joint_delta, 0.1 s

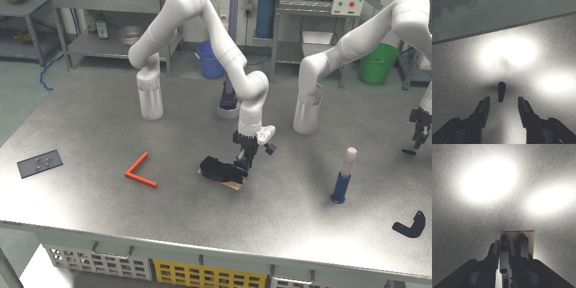R joints 49 47 -7 80 7 52 9, 399 118 75, 1 1 -100, 92 -40 1, 15. L joints -39 45 56 111 -49 52 42, 168 736 72, 0 0 -100, 98 -19 0, 47. Camera 1390 157 978, -76 -12 -64, -15 99 0

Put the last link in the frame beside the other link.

R500506500493500508501485
